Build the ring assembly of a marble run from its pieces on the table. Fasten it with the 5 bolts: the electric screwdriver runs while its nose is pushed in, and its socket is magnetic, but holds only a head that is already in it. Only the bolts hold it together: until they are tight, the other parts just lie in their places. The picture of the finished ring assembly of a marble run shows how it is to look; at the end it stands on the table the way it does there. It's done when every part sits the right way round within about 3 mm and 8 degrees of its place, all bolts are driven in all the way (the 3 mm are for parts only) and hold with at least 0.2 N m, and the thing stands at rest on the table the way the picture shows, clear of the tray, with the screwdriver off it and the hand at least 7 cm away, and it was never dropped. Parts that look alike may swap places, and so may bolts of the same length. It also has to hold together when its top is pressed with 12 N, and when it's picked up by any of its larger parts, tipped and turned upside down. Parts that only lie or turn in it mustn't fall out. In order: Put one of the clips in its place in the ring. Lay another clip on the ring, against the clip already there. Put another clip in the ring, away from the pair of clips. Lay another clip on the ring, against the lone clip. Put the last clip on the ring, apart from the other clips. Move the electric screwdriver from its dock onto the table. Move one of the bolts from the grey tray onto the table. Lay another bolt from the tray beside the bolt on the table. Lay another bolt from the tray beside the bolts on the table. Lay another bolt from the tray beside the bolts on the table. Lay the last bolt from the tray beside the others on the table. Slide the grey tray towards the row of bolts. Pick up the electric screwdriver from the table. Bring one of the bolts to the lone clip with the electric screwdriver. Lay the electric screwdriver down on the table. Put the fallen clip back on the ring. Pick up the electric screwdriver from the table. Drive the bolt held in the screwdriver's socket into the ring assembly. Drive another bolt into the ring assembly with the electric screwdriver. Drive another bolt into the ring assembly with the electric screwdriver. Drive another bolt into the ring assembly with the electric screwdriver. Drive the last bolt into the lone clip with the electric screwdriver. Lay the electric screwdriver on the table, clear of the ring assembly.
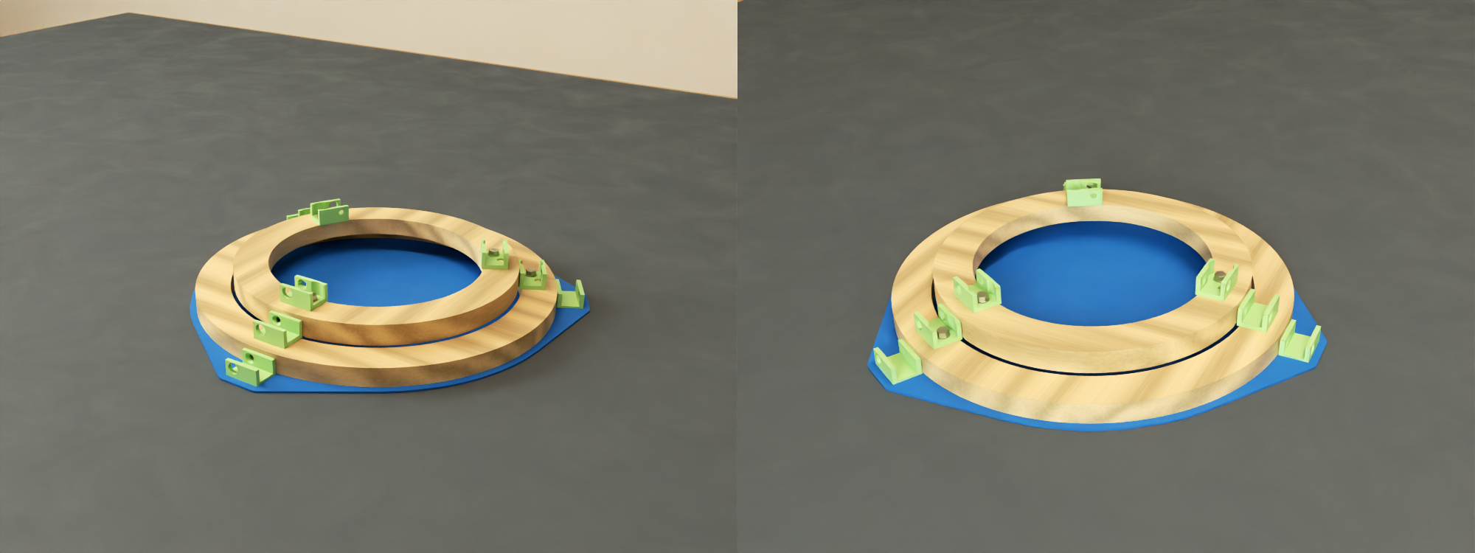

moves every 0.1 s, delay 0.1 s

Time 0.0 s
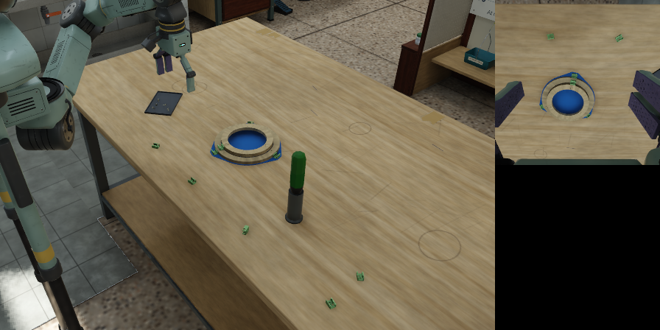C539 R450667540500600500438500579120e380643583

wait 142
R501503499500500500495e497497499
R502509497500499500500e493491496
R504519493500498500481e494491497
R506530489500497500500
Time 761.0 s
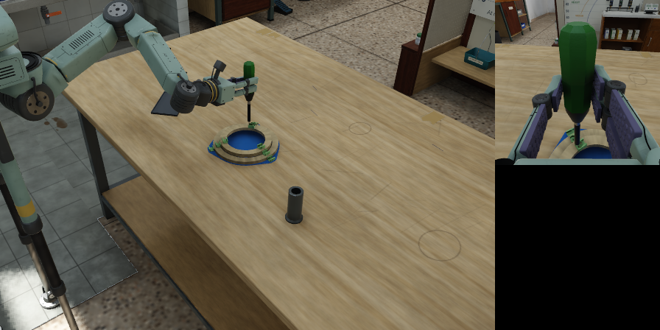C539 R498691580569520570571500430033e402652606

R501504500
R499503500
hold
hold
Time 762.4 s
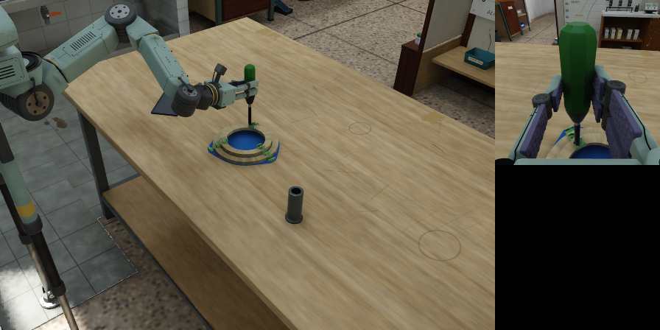C539 R498692580569520570571499430033e403653606

hold
hold
hold
hold
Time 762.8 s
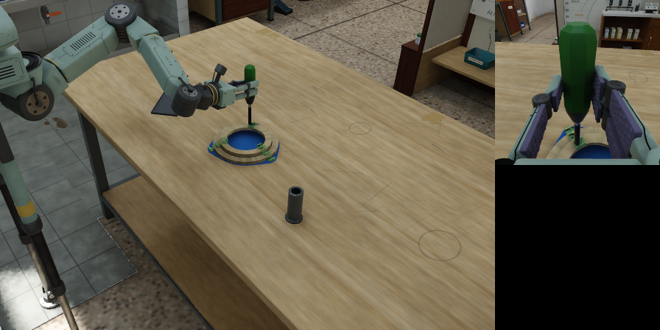C539 R498693580569520570571500430033e403653606

R500499499
R500500499
R500501499
R500501500
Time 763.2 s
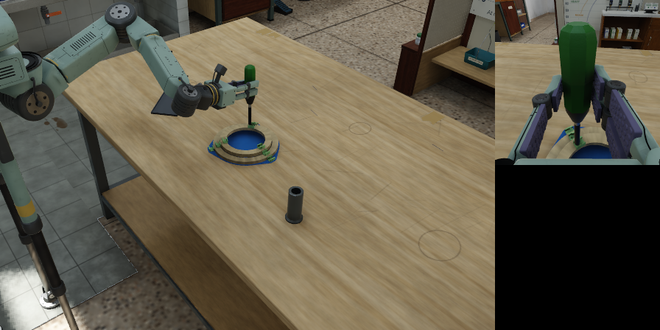C539 R498693580569520570571500430033e403654606

hold
hold
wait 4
R500501500
hold
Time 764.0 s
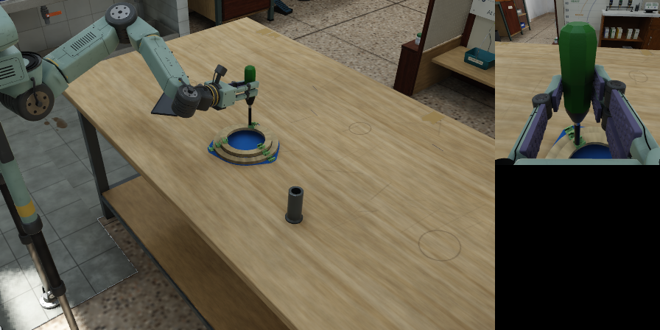C539 R498693580569520570571500430033e403654606

R500501500
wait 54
R500501500
R500502500
R499503500
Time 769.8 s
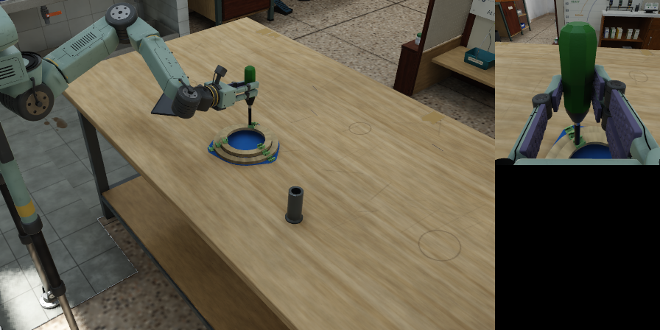C539 R498694580569520570571500430033e403654606

R499503500
R500504500
R500504500
R500504500
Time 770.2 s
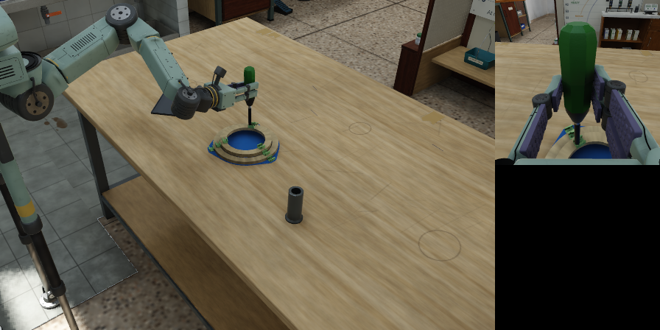C539 R497694580569519570571499430033e403654606

hold
hold
R501504500
hold
